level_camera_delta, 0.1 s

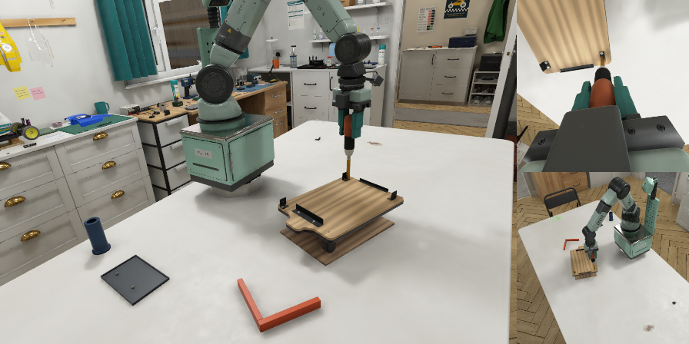R 239 284 860, 1 100 0, -58 0 82, 34. Camera 517, -3 41 91, 100 8 0

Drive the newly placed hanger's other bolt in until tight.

R500498501500500500490
